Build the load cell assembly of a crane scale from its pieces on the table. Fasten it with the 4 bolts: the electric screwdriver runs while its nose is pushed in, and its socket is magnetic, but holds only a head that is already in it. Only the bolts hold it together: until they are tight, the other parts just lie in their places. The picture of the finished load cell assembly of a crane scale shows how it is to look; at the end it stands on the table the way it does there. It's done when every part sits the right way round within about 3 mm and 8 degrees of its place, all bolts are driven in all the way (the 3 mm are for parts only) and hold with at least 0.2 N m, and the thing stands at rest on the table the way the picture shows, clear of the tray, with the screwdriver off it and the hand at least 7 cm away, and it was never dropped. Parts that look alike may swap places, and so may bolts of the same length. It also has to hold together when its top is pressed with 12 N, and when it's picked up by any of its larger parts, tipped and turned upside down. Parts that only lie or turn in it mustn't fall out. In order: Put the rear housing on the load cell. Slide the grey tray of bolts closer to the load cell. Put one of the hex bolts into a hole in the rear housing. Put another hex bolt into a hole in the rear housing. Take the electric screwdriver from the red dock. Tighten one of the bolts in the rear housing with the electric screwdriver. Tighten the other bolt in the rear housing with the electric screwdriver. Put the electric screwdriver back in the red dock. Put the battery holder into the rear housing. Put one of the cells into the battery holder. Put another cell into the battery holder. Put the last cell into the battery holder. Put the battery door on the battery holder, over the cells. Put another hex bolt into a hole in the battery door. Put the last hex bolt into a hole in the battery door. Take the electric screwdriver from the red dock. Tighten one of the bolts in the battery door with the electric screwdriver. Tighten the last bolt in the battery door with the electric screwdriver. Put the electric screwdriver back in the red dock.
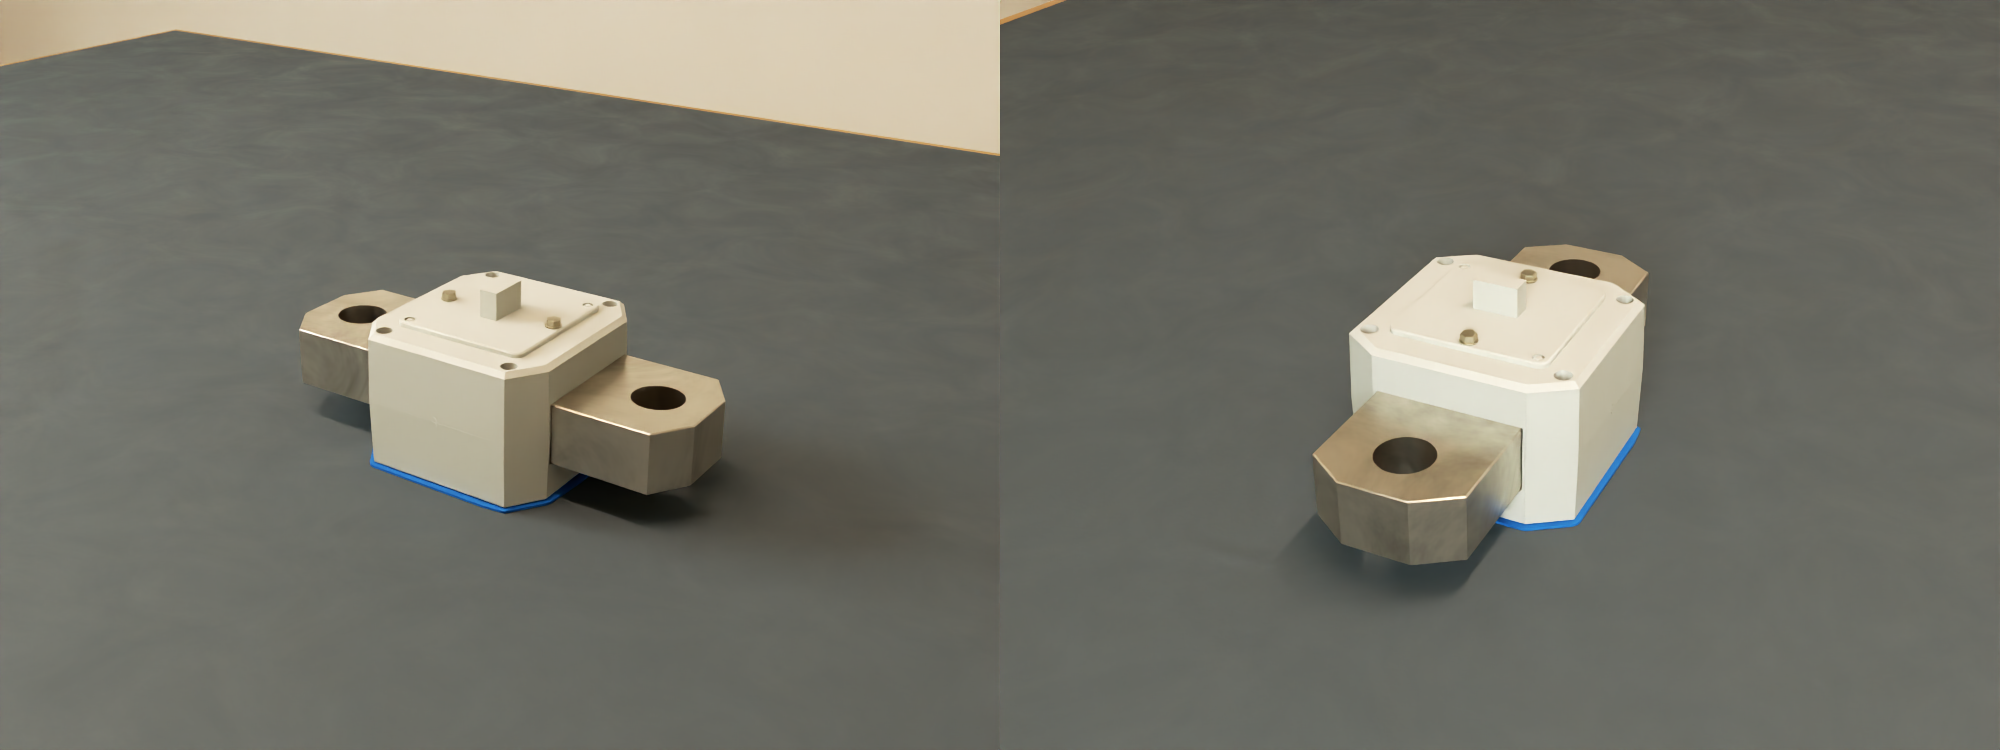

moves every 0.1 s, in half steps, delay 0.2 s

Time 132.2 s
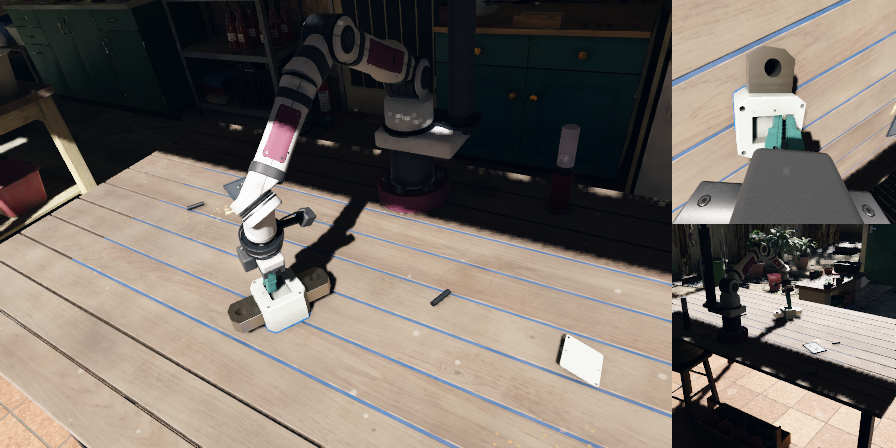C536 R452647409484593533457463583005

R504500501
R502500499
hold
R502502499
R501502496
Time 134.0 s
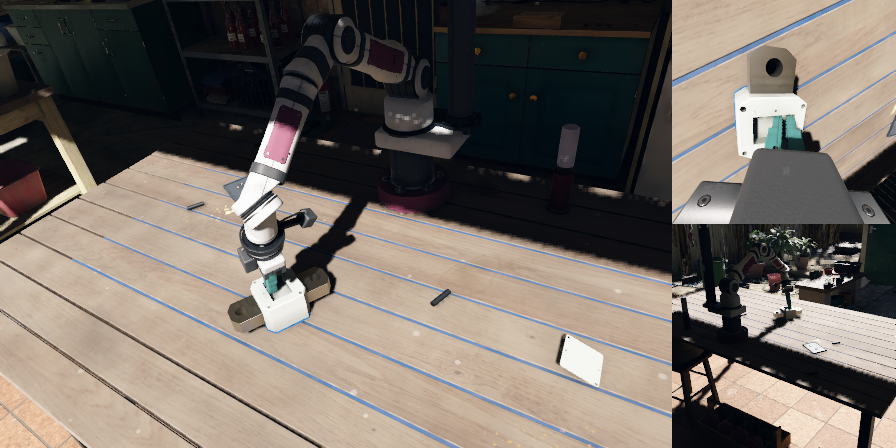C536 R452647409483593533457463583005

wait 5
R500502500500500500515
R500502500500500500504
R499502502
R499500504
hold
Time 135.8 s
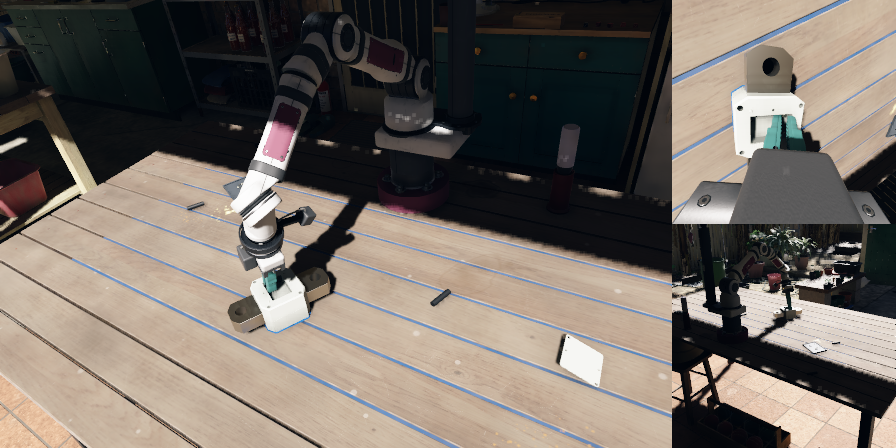C536 R452647410484593532457464583007

R505470491
R504478493
hold
hold
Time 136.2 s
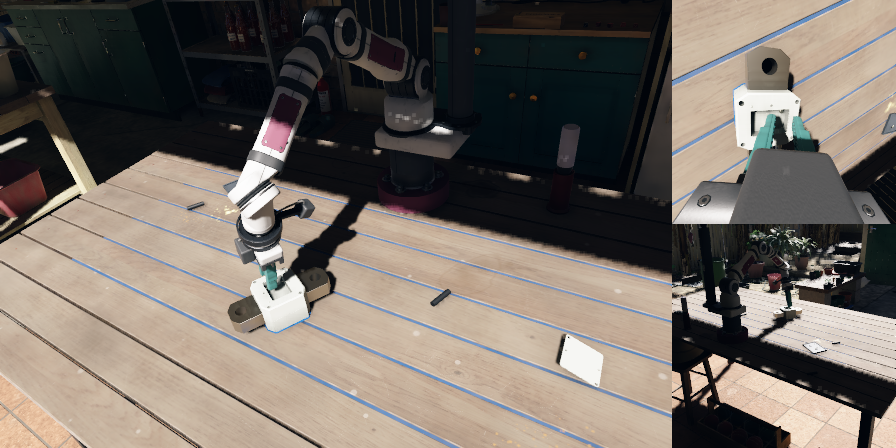C536 R452642409484593532457464583022

hold
hold
hold
hold
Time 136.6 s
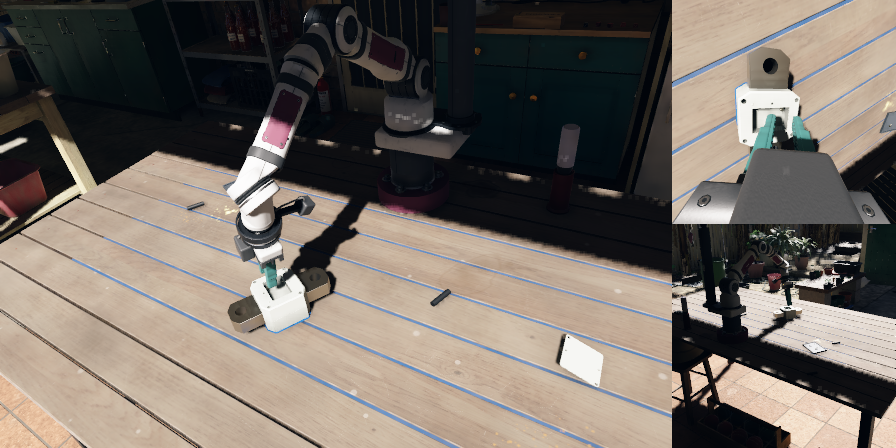C536 R452641409484593532457464583022

hold
hold
hold
hold
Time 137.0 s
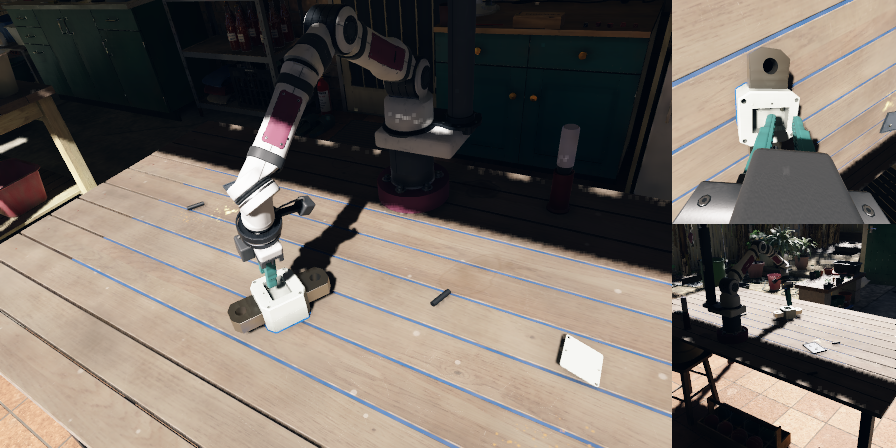C536 R452641409484593532457464583022

hold
hold
hold
hold
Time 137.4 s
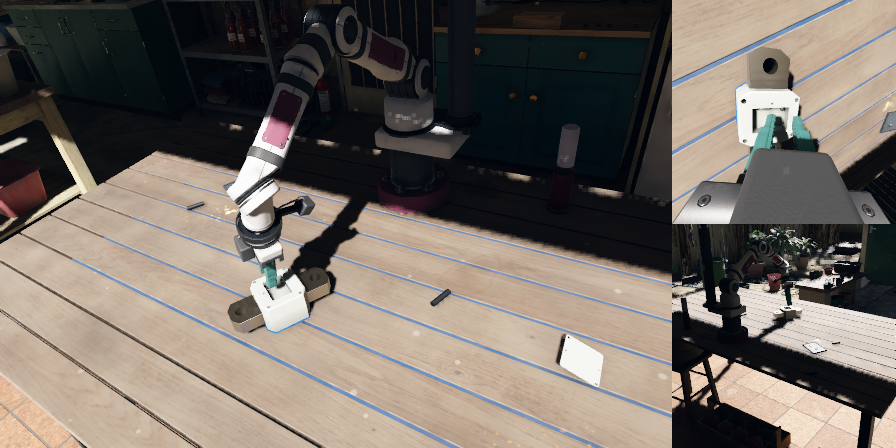C536 R452641409484593532457464583022

hold
hold
hold
hold
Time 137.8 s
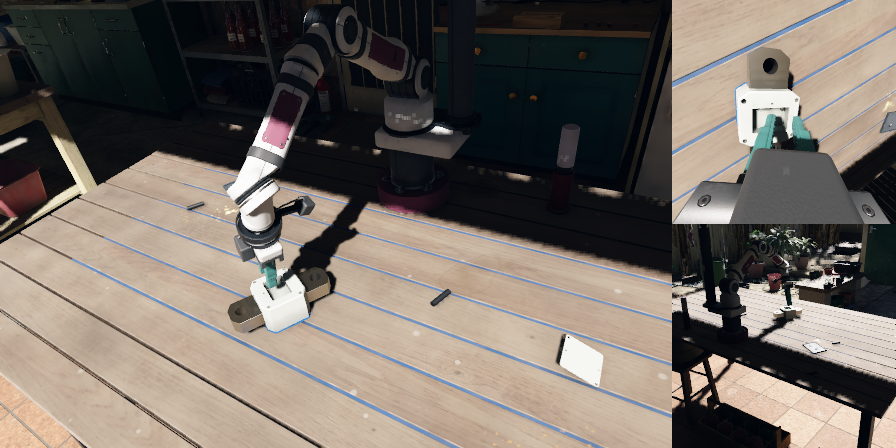C536 R452641409484593532457464583022

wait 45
R499498502
R496486513500504500500
R491474529498508499500
R483478556496514499500
R476494580495520496500
R472504594493526496500
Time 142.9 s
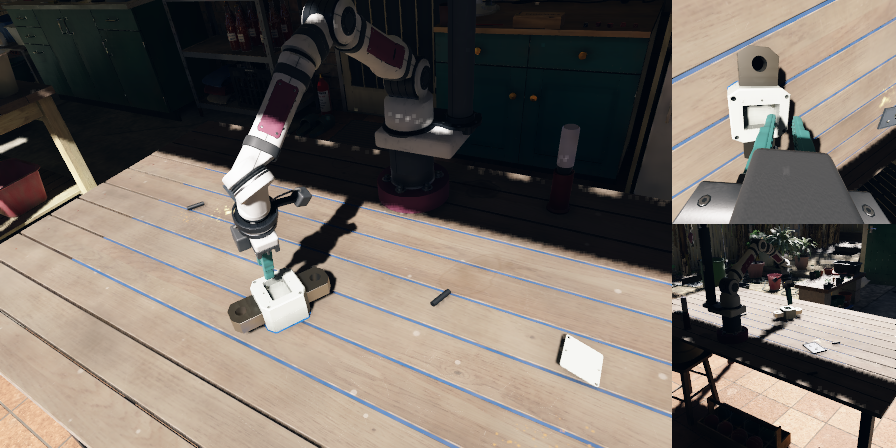C536 R450637415486594532461465585022

R471506602493528496504
R474506607492528498500
R477506610492530498500
R479508606492530498500
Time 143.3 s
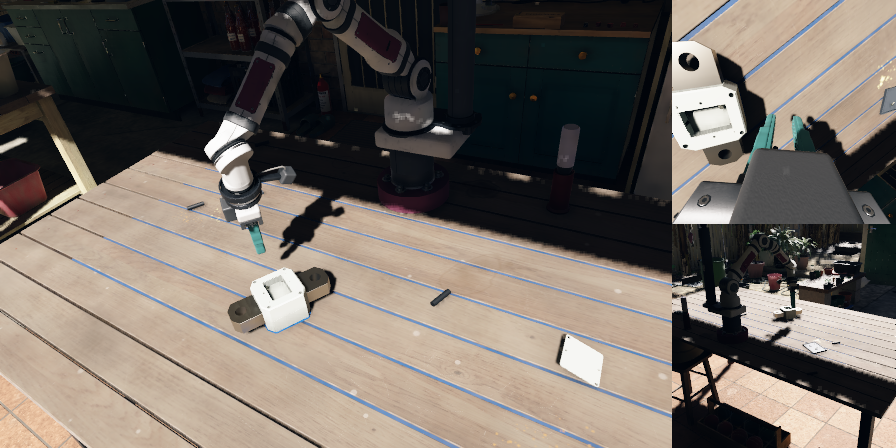C536 R445638435494596527477472593026

R478510602492530500500
R478512602492532500500
R478514602490534499500
R476516601489534501503
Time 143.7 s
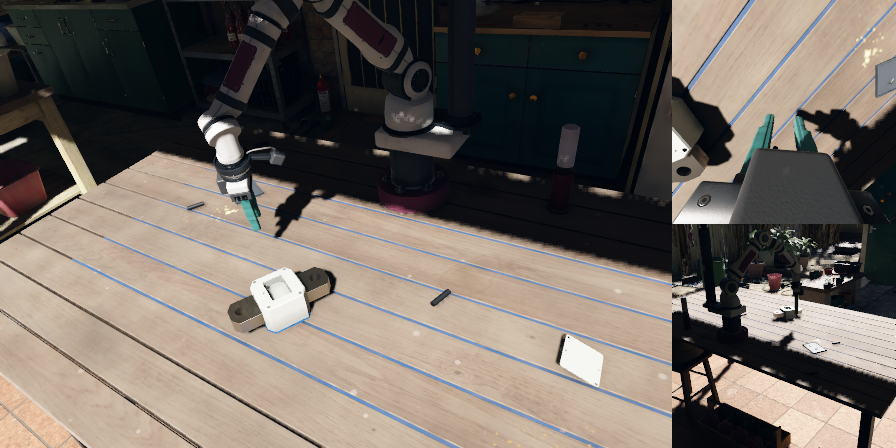C536 R440640457500598521499479598026

R474518601491532502500
R470518602491532502500
R467516605491532503497
R463512608493532504500
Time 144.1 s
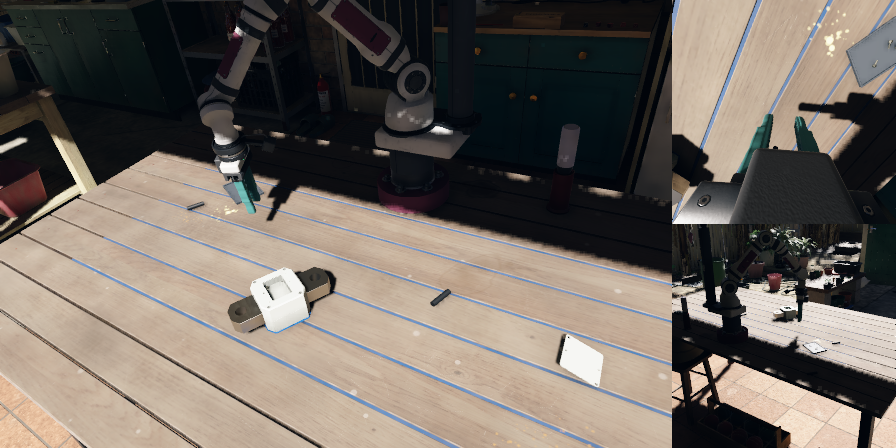C536 R435644478504599511522488597029

R463512608493532504500
R470514608494530505500
R477516606494528505500
R482520595494526505500
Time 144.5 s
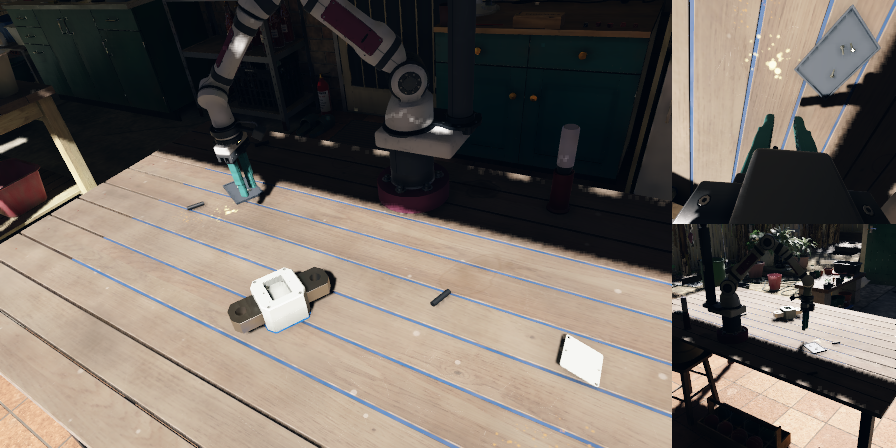C536 R428647500504600503543495590026

R485524579496522505500
R489526551499514504500
R493526525
R495518509501502502500
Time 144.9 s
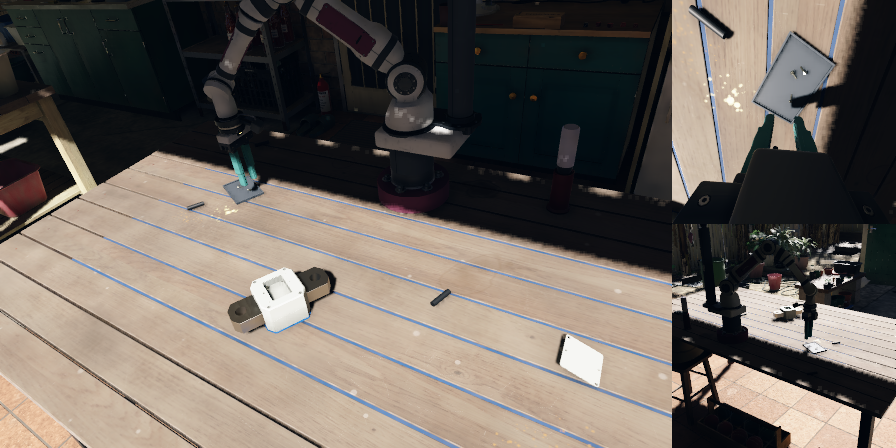C536 R425651515501600499557500582026

hold
hold
hold
hold
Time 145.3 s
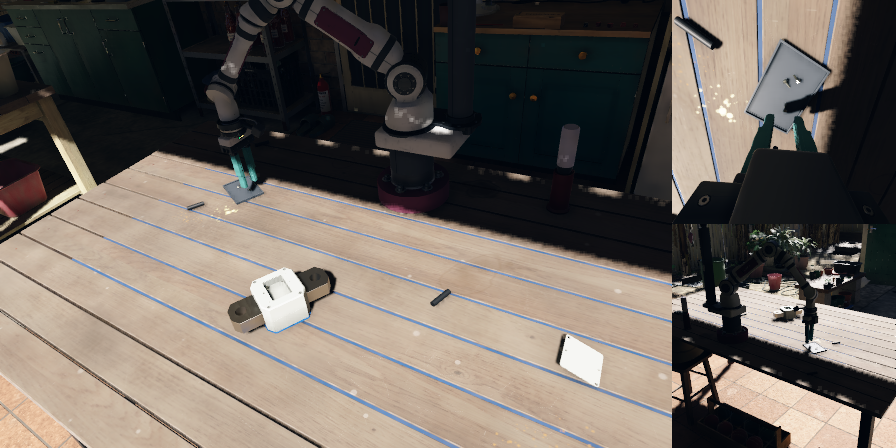C536 R424653516500600499558500582026

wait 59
R500500500500500500492
hold
hold
hold
R500500500500500500492
hold
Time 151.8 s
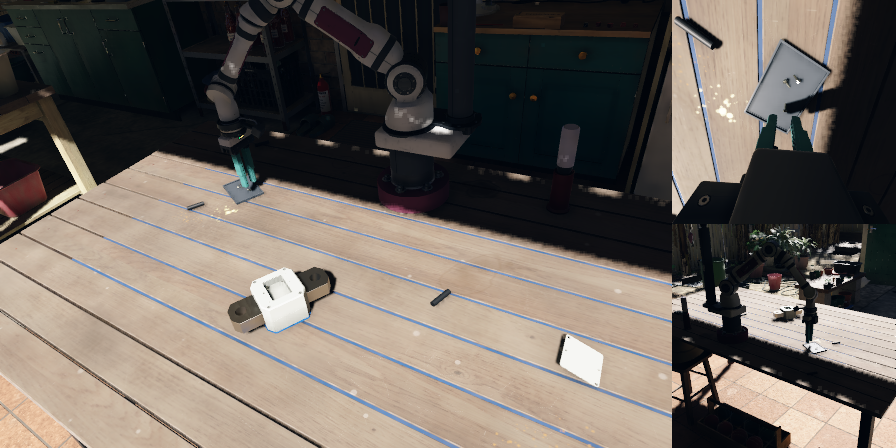C536 R424653516500600499558500582018

R500502500
R499514502
R499528502500496500500
R499532502
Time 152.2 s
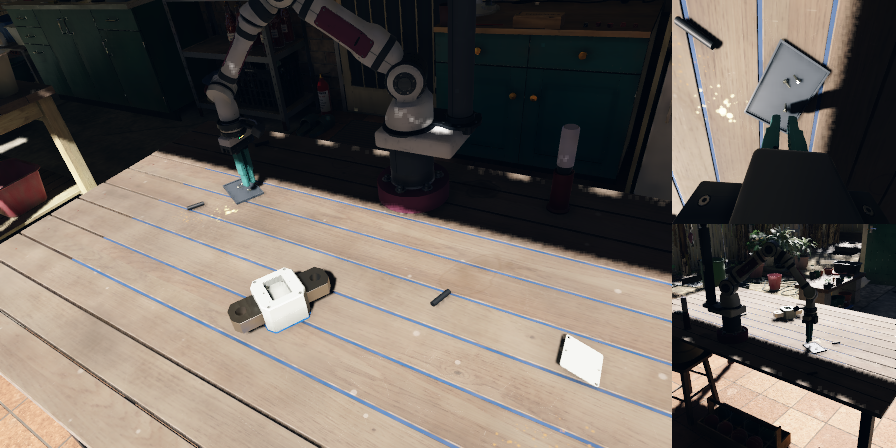C536 R424654516500600499558500582009

R499526502
R499514502500500500500
R500506500
hold
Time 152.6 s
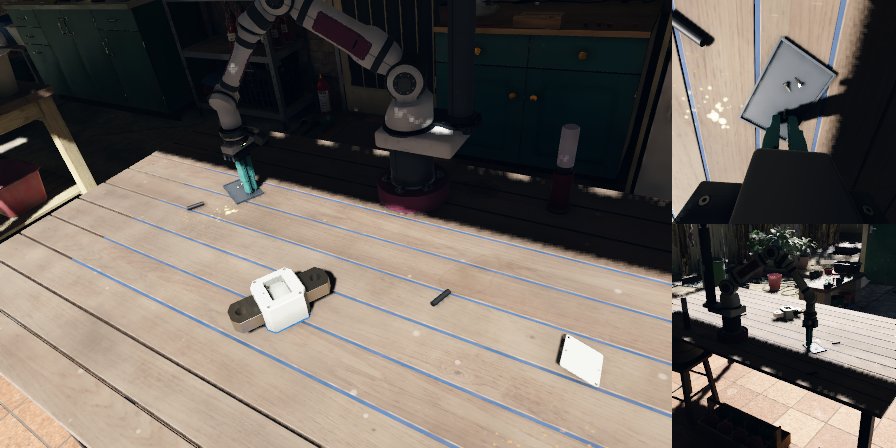C536 R424660517500600499556500583009

R500502500500500500497
hold
R500502500500500500497
R500502500500500500497
hold
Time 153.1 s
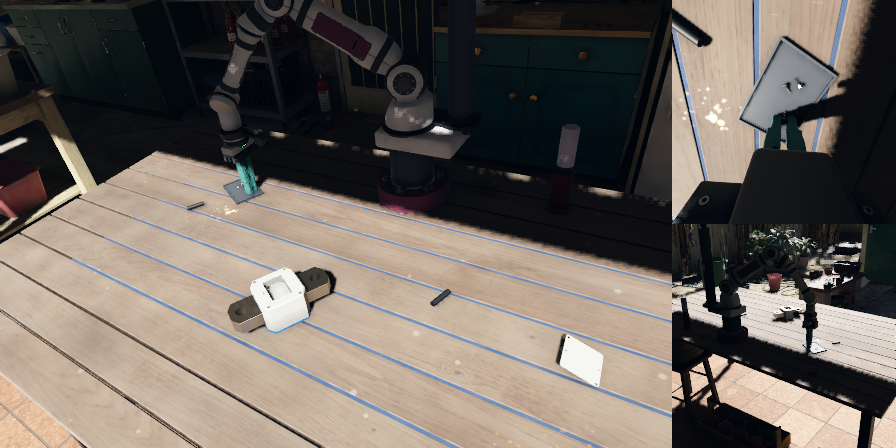C536 R424660517501600499556500583006

hold
R500500500
R501492498
R501480498
R501472498
